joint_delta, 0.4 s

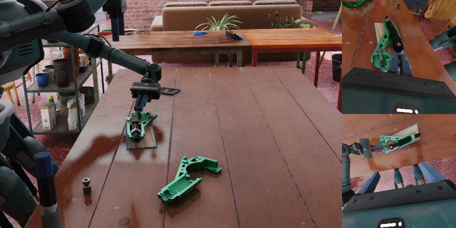R joints 104 6 -73 82 -78 110 -99, 415 31 347, 0 0 -100, 0 -100 0, 110. L joints 52 44 -70 73 135 -72 81, 456 136 55, -22 -88 -42, -97 24 0, 8. Torso joints 354. Base. Camera 654 -1425 591, -5 94 -34, 100 4 -2

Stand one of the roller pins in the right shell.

R500500500499500500499500 L498497499495498500497492 B500500500
